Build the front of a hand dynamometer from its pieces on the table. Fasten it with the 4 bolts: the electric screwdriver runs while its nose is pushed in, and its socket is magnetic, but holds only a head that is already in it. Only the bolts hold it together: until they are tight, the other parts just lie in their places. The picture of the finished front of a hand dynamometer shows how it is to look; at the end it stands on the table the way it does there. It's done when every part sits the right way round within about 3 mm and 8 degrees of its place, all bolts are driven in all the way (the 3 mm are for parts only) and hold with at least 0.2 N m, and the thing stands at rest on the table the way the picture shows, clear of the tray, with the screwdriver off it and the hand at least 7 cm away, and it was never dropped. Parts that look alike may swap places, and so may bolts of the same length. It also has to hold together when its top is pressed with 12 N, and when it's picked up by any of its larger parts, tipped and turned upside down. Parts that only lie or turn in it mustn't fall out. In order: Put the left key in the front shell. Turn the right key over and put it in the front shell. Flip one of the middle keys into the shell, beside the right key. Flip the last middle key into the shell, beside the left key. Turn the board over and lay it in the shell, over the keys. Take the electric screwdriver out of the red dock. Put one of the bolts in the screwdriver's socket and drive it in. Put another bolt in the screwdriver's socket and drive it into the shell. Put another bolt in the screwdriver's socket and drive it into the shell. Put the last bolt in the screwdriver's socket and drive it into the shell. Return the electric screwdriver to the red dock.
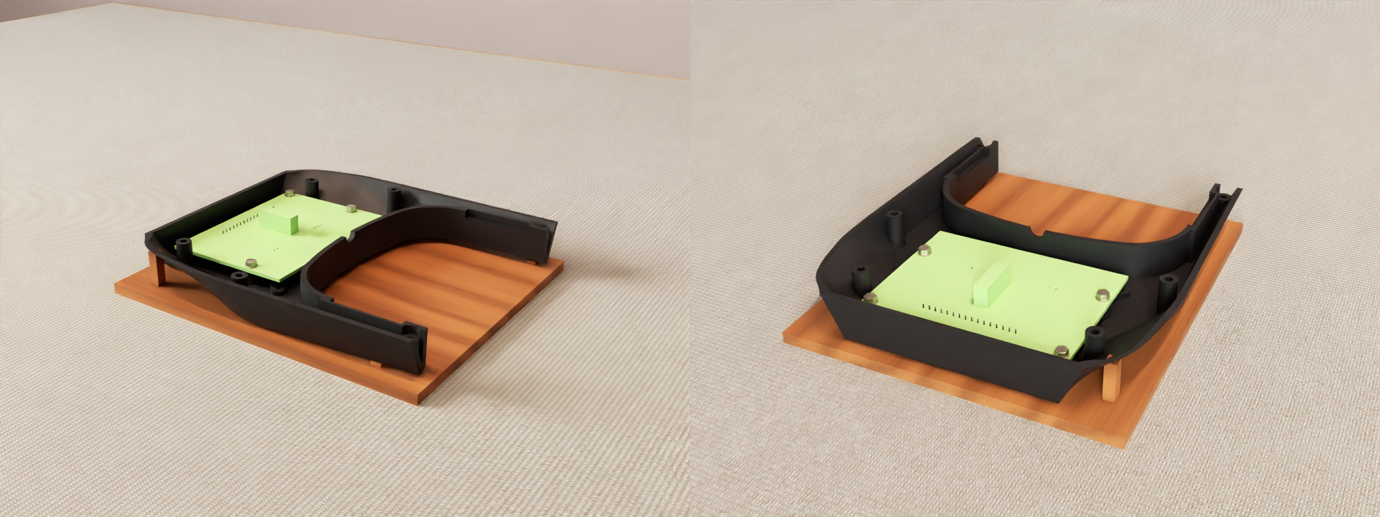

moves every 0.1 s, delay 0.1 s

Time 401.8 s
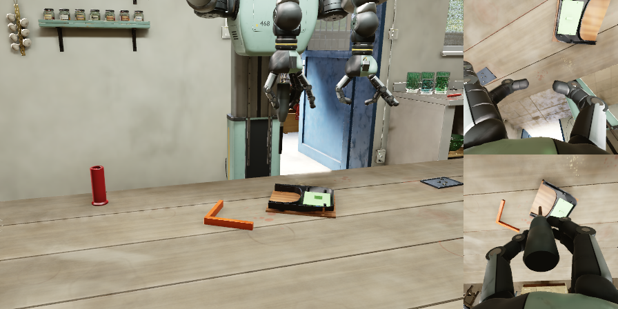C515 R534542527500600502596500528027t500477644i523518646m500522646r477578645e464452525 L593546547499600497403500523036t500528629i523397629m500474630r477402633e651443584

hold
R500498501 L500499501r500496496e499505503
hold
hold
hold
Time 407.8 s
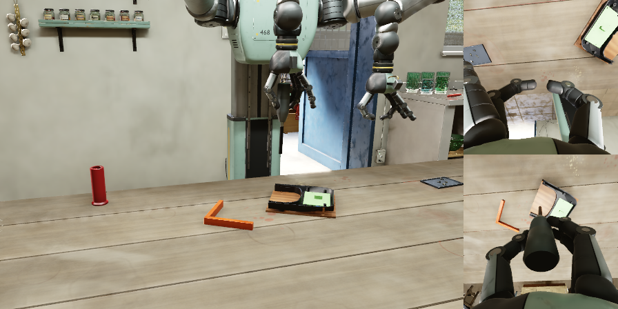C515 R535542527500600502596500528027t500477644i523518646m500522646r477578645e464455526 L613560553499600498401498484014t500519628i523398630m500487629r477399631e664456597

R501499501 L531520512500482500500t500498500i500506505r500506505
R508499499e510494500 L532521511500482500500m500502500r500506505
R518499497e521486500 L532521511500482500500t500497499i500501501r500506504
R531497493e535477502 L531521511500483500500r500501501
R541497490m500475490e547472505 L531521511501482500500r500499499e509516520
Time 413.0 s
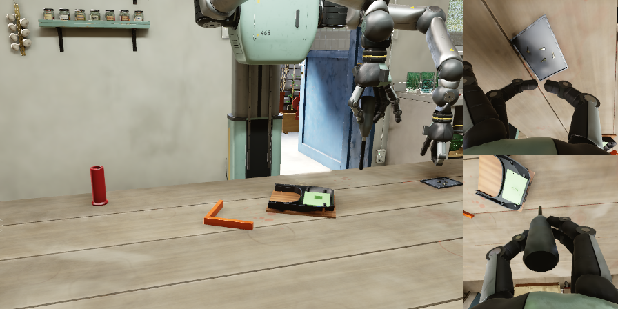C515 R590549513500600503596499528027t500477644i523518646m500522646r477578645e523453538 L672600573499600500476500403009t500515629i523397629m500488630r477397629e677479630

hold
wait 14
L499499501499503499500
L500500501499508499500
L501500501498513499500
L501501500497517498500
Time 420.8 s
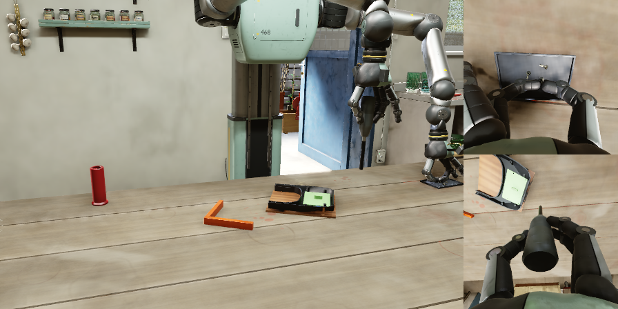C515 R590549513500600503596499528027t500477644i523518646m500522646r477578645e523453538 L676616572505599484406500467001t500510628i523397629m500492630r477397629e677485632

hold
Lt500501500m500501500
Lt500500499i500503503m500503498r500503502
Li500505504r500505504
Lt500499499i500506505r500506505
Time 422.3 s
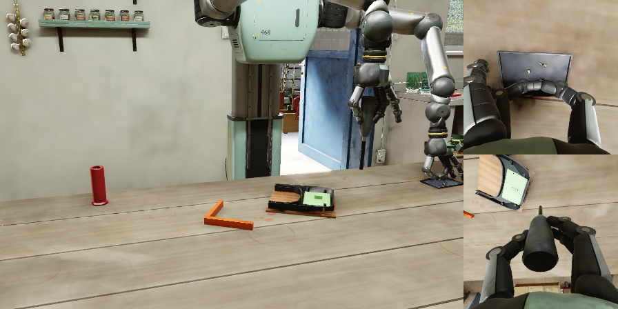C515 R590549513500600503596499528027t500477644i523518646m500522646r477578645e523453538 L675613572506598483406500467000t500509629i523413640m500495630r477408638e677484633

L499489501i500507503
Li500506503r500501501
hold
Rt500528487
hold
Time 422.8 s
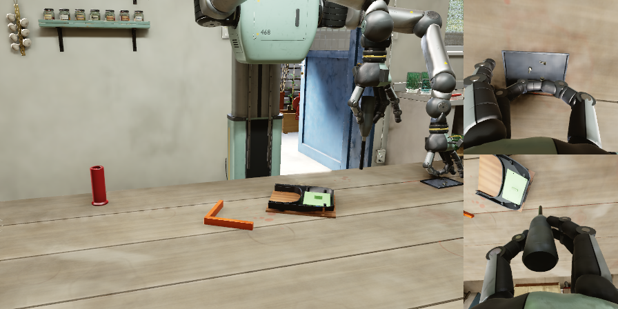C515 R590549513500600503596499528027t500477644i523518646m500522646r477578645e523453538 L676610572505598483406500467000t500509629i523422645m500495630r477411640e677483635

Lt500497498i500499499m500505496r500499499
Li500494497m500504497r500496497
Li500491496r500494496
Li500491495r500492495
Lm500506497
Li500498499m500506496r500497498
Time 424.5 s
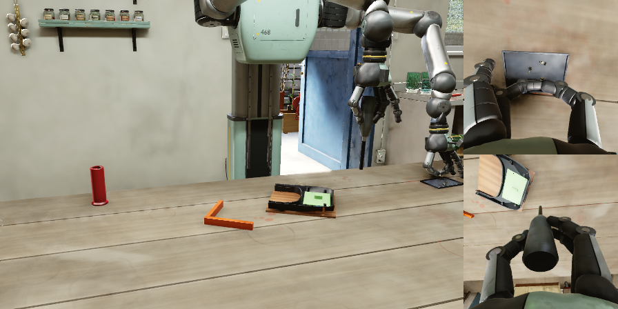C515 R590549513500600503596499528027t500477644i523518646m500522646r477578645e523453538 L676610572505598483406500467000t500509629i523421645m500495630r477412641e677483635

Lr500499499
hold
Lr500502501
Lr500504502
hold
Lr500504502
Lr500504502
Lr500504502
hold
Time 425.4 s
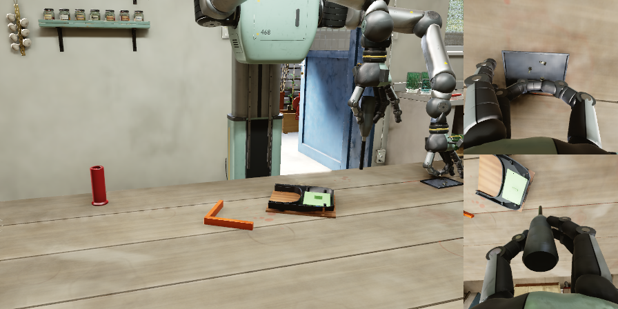C515 R590549513500600503596499528027t500477644i523518646m500522646r477578645e523453538 L676610572505598483406500467000t500509629i523422645m500495630r477418643e677483635

Lr500503501
hold
Lr500502501
hold
hold
Lr500501500
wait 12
Lm500510494
L499494501
L498488501
L497481500500499500500
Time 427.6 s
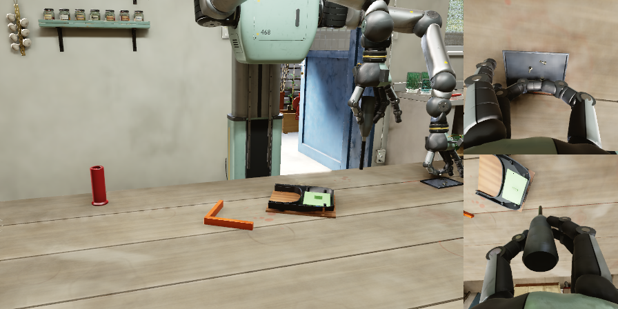C515 R590549513500600503596499528027t500477644i523518646m500522646r477578645e523453538 L676609572505598483406500467000t500509629i523422645m500495631r477422645e677482636

L496476500499496501500
L495476498498491503500
L492483497496485506500
L489490495495481508500
L488496495495479509500
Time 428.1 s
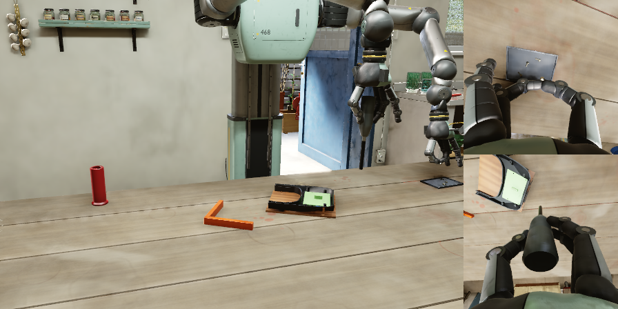C515 R590549513500600503596499528027t500477644i523518646m500522646r477578645e523453538 L673599571502598480413492452000t500509629i523422645m500495631r477422645e678479642

L487498495495478510500
L487498495495477510500
L487497495496477511500
L487497494496478511500
L487498494496478511500
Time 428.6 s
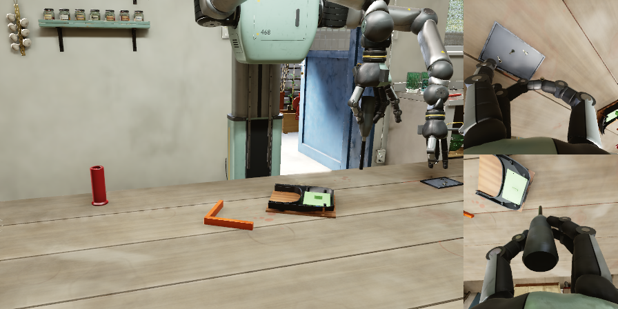C515 R590549513500600503596499528027t500477644i523518646m500522646r477578645e523453538 L667598567494596471443473422000t500509629i523422645m500495631r477422645e678480646

L487498494497478512500
L487498494497478513500
L487497494497478513500
L486497495498479513500
L486497495498479514500
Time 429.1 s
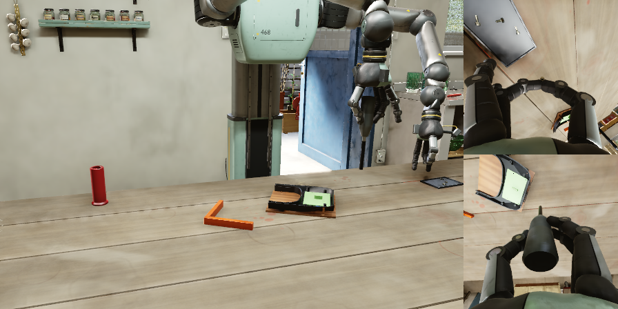C515 R590549513500600503596499528027t500477644i523518646m500522646r477578645e523453538 L660597563486591462487460409000t500509629i523422645m500495631r477422645e678481648

L487498495498479514500e500500497
L488498495499480514500
L487498493500480515500
L487499495500480515500
L487498495500480516500
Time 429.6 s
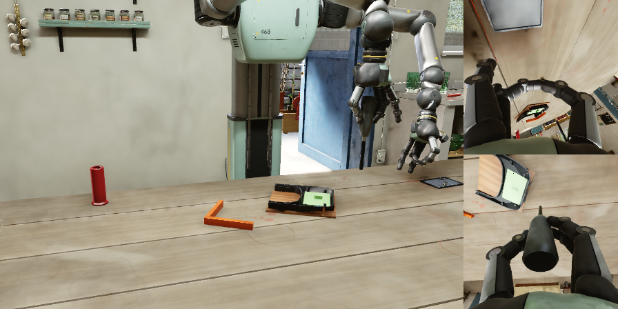C515 R590549513500600503596499528027t500477644i523518646m500522646r477578645e523453538 L653597559478586454533462414000t500509629i523422645m500495631r477422645e678481647

L487498495500481516500
L487497494501481516500
Ri500478490 L487497494501481517500
L486498495502482517500
L487498495502482518500
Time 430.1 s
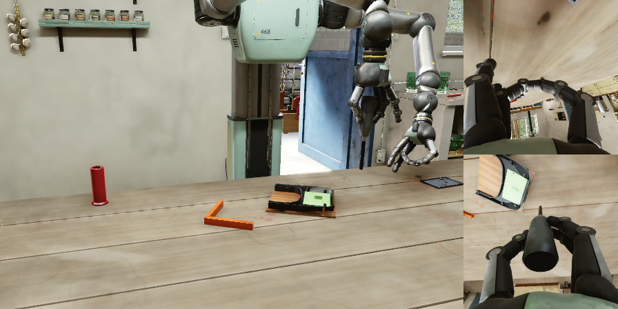C515 R590549513500600503596499528027t500477644i523518646m500522646r477578645e523453538 L646596556471579446571480433000t500509629i523422645m500495631r477422645e678483648

L487498495502482518500
L487499495503483518500
L486499494503484518500
L486498494503484518500
L487498494503484519500
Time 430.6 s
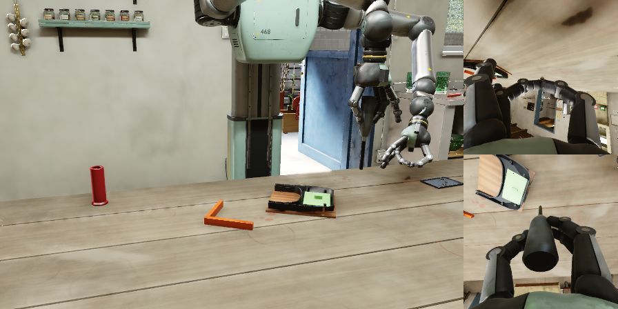C515 R590549513500600503596499528027t500477644i523518646m500522646r477578645e523453538 L640596553465572440590508457000t500509629i523422645m500495631r477422645e677486646

L487498494504484519500
L487498495505485520500
L487498494504486520500e499507492
L487499495504486520500
L487498494505486520500
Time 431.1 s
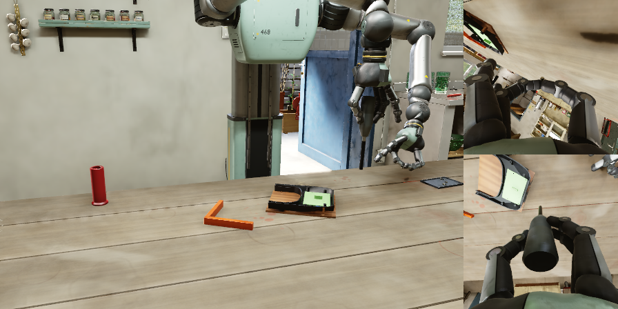C515 R590549513500600503596499528027t500477644i523518646m500522646r477578645e523453538 L633595549458561433587547488000t500509629i523422645m500495631r477422645e676490644

L487498495506487521500
L487498494506487521500
L487499495506488521500
L486498494506488521500
L486499494507489521500
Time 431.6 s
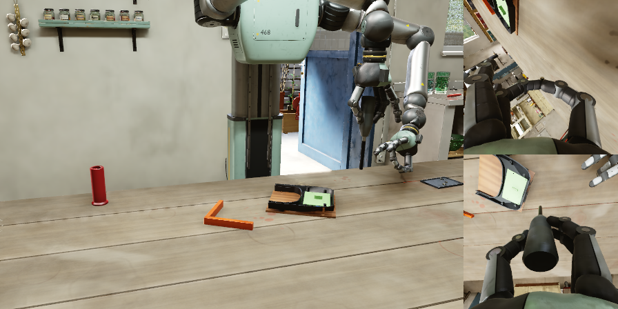C515 R590549513500600503596499528027t500477644i523518646m500522646r477578645e523453538 L626595545452551429562577514000t500509629i523422645m500495631r477422645e675495642

L487498494507489522500
L487498495507490522500
L487498495507490522500
L487499494507491522500e495513492
L486499494508492522500
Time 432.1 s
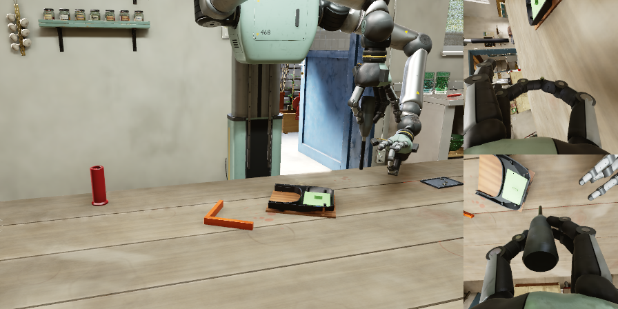C515 R590549513500600503596499528027t500477644i523518646m500522646r477578645e523453538 L619594541447540425521592534000t500509629i523422645m500495631r477422645e673502640

L487498493508492522500
L487498494508492523500
L486499495509493523500
L486499495509494523500
L487499494508494522500m500510493
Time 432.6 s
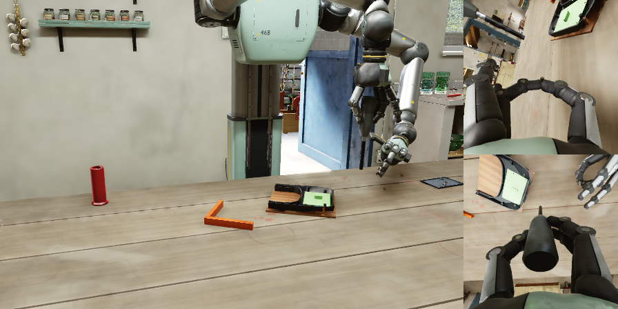C515 R590549513500600503596499528027t500477644i523518646m500522646r477578645e523453538 L613593538443530423481586547000t500509629i523422645m500495631r477422645e670509637

L487499494509495523500
L486498494509496523500
L486498494509496523500
L487499494510496523500
L486499494510497523500e488515494
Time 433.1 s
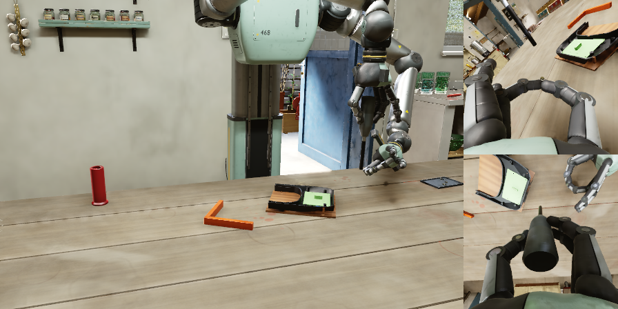C515 R590549513500600503596499528027t500477644i523518646m500522646r477578645e523453538 L606593534440516422441557557000t500509629i523422645m500495631r477422645e665518636

Ri500478491 L486498494509498523500
L487498494509498523500
L486499494510499522500
L486499493509500520500
L485499490507500517500
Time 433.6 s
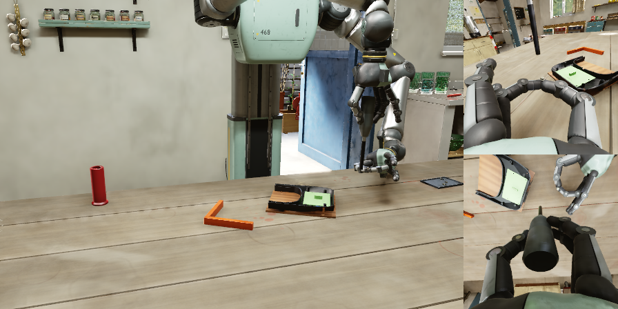C515 R590549513500600503596499528027t500477644i523518646m500522646r477578645e523453538 L599592530438504422423516562000t500509629i523422645m500495631r477422645e658527634

L483498485505500511500
L482499482503500506500
L482499480
L484499483
L489498488
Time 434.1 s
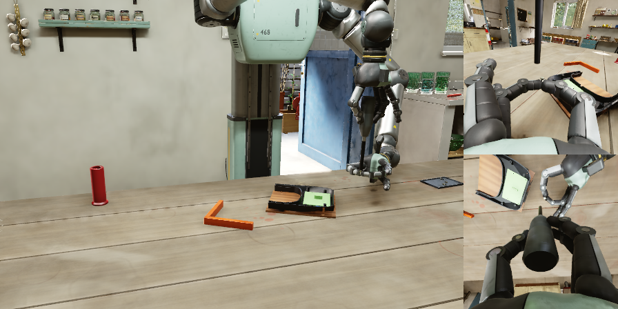C515 R590549513500600503596499528027t500477644i523518646m500522646r477578645e523453538 L591592522437500422422499563000t500509629i523422645m500495631r477422645e651533629

L493498494
hold
hold
hold
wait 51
R497499504
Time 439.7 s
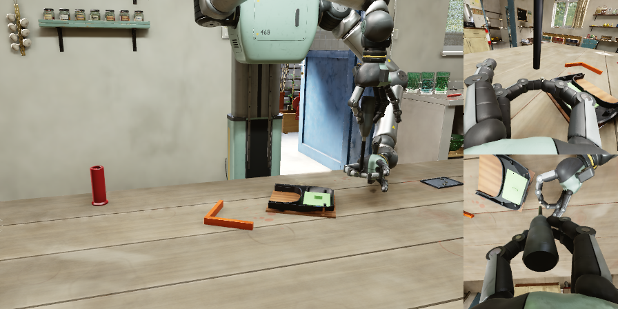C515 R590549513500600503596499528027t500477644i523518646m500522646r477578645e523453538 L588592518437500422422500563000t500509629i523422645m500495631r477422645e649534627

R496500507499500499500
R496501508
R496502507499501500500
R497502507
R498501505500500500500
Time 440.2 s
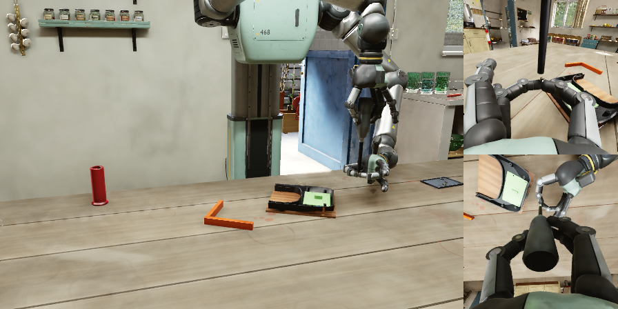C515 R589551516501600501596499528027t500477644i523518646m500522646r477578645e521453536 L588592518437500422422500563000t500509629i523422645m500495631r477422645e649534627

R498501503
R498501501
R498501501
R499500501
R499500501 L499498501
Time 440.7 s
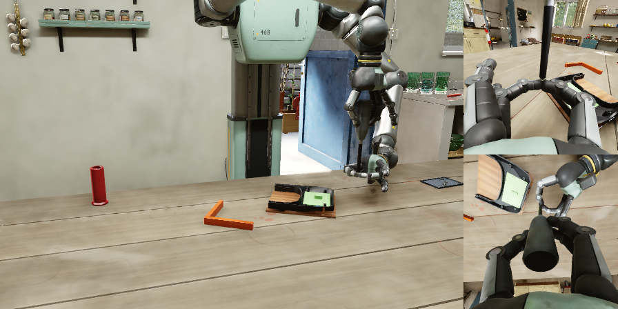C515 R589552516501600501596499528027t500477644i523518646m500522646r477578645e520454536 L588592518437500422422500563000t500509629i523422645m500495631r477422645e649534627

R498500501
R498500502
hold
hold
hold
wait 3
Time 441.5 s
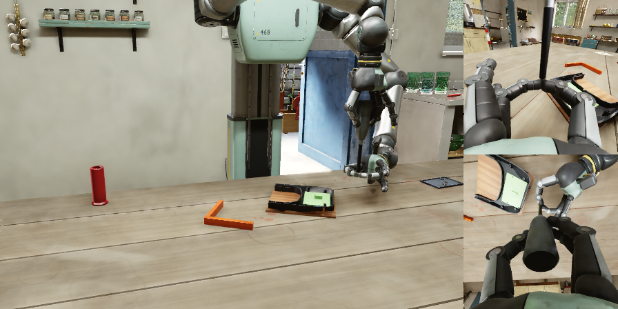C515 R589552516501600501596499528027t500477644i523518646m500522646r477578645e521454536 L588592518437500422422500563000t500509629i523422645m500495631r477422645e649534627

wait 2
R498498500
R499498500500502500500
R499499501500507500500
R499499502500510500500
R497499502500511500500
R496499502500512500500
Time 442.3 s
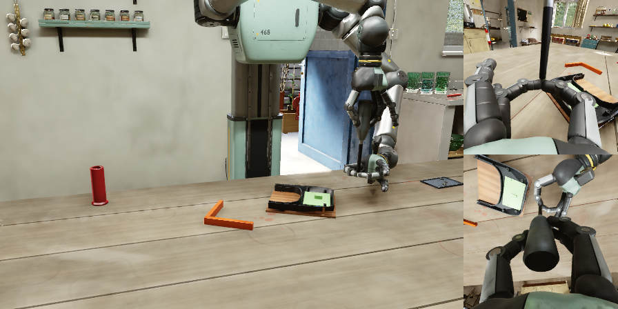C515 R589552516500600501598499520027t500477644i523518646m500522646r477578645e521455536 L588592518437500422422500563000t500509629i523422645m500495631r477422645e649534627

R495499502500512500500
R495499501500512500500
R496499499499511500500
R497498499499511500500
R499498499500512500500
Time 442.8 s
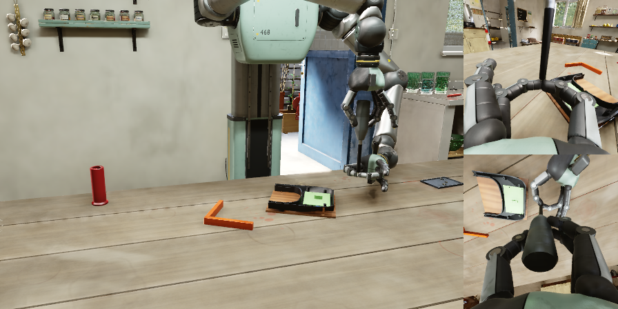C515 R587552516501600500600499496027t500477644i523518646m500522646r477578645e519457534 L588592518437500422422500563000t500509629i523422645m500495631r477422645e649534627

R499499500500512500500
R500499502500511500500
R499498503500511500500e504497503
R498498503500512500500 Le500500495
R497497503500512500500
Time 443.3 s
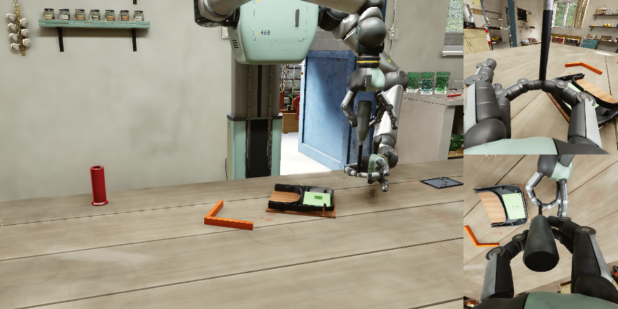C515 R588553516501600501597499474027t500477644i523518646m500522646r477578645e519457534 L588592518437500422422500563000t500509629i523422645m500495631r477422645e649534627

R496497502500511500500
R496498501500502500500
R499498500500485500500e505494503
R501498500500472500500
R502498500500467500500
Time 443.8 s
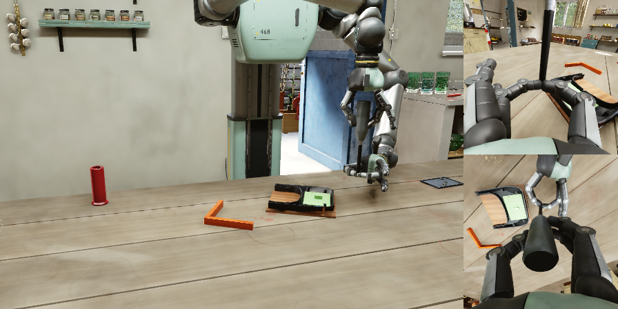C515 R587553516501600501596499473027t500477644i523518646m500522646r477578645e518457534 L588592518437500422422500563000t500509629i523422645m500495631r477422645e649534626

R501498501500465500500 L499500501
R501498501500466500500
R501498501500466500500
R501497501500466500500
R501498502500466500500
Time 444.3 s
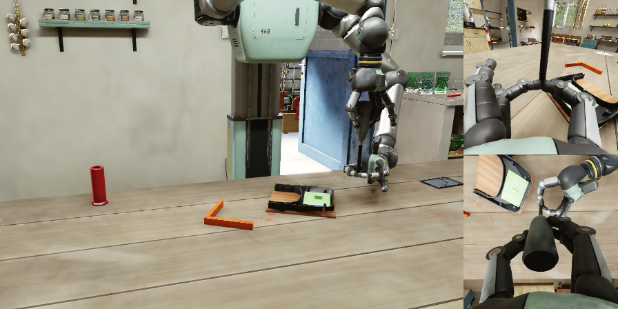C515 R589553516500600501591499541027t500477644i523518646m500522646r477578645e521453537 L588592518437500422422500563000t500509629i523422645m500495631r477422645e649534626

R501498503500466500500
R501498504500466500500
R500498503499466500500
R500498502500472499500e502501502
R499499502500486500500
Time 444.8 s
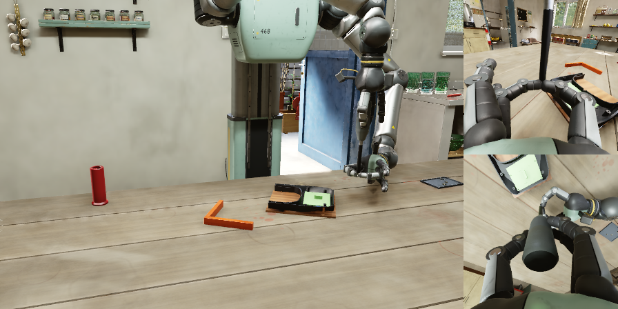C515 R590553517499600501549499587027t500477644i523518646m500522646r477578645e524448540 L588592518437500422422500563000t500509629i523422645m500495631r477422645e649534626

hold
Re501505499
hold
hold
hold
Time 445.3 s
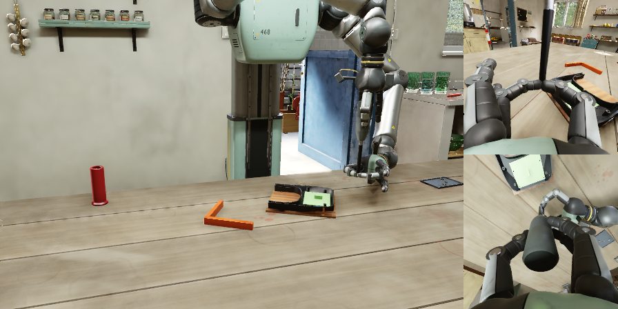C515 R590553518499600501543499590027t500477644i523518646m500522646r477578645e524450539 L588592518437500422422500563000t500509629i523422645m500495631r477422645e649534626

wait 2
Lt500495497
Lt500497498m500507494
Lt500498499m500506496
Li500498499m500504496r500498499
Lt500499500i500495497m500504497r500495498
Li500492496m500503497r500492496
Li500491495m500503498r500491495
Li500492495r500492495
Li500493496m500502498r500492496
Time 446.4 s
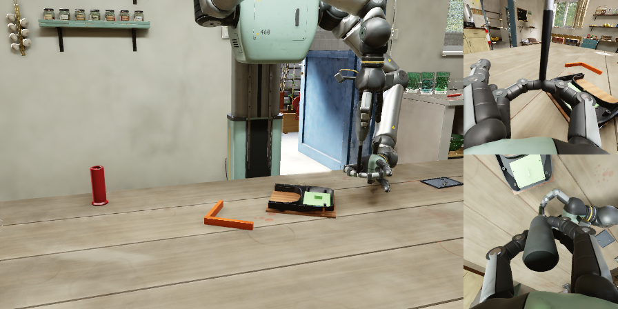C515 R590553518499600501543499590027t500477644i523518646m500522646r477578645e524450539 L588592518437500422422500563000t500509629i523414641m500495631r477414641e649534626

Li500494496r500493496
Li500495497r500495497
R498497501 Li500496497r500497498
R498495501
R499492501 Li500497498m500502499r500498498
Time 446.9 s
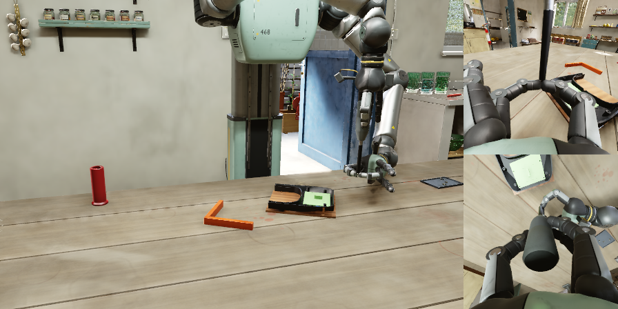C515 R590553518499600501543499590027t500477644i523518646m500522646r477578645e524450539 L588592518437500422422500563000t500509629i523407636m500495630r477406636e649534626

R499491501 Lt500500499r500497497
R498490501 L499499501r500497497
R498489501 Lt500499499
Lr500495496
hold
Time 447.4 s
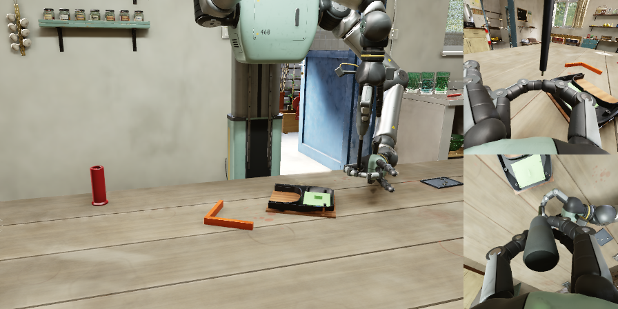C515 R590549518499600501543499590027t500477644i523518646m500522646r477578645e523448539 L588592518437500422422500563000t500509629i523404634m500496630r477406636e649534626

Lr500495496
hold
Ri500477490
hold
hold
hold
Li500499500
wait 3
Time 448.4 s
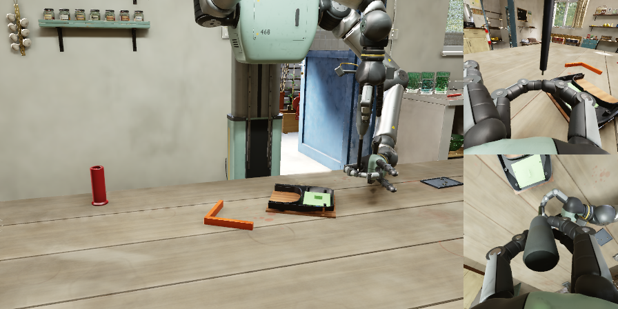C515 R590549518499600501543499590027t500477644i523518646m500522646r477578645e523448539 L588592518437500422422500563000t500509629i523403634m500496630r477402634e649534626

Li500499499
hold
hold
Li500501500
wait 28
L500499501r500498498
R495499500500502500500 L502499505t500501500i500498499m500498500r500497497
R491501500500504500500 L505499509t500505500i500497498m500493501r500496496
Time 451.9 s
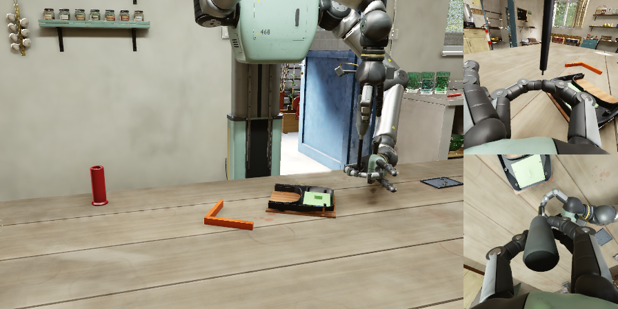C515 R590549518499600501543499590027t500477644i523518646m500522646r477578645e523448539 L588592518437500422422500563000t500509629i523404634m500496630r477402634e649534626

R485504499500507499500 L509499514t500507501i500495497m500490501r500497498
R480507497500510499500 L510499517500501499500t500507500i500496497m500491501
R476509495500512500500 L506500514501504496500r500496496
R474510495500513500500 L498500508501506493500i500499499r500496496
R473510495500513500500 L489500500502508491500
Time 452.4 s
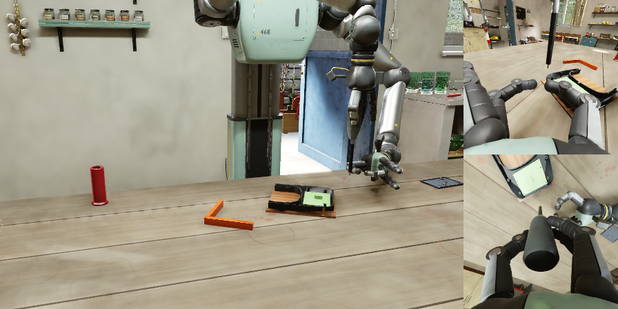C515 R584552516500600501554499584027t500477644i523518646m500522646r477578645e516450534 L592592524436501423423501564010t500515629i523398630m500487631r477401632e654531630

R473511495500514500500e481506491 L482501495502511489500
R473511495500514500500 L480501492502512488500
R473510496500514500500 L480502492502512488500
R473510496500514500500 L479501492502513488500
R473511496501514500500 L478501491502514488500
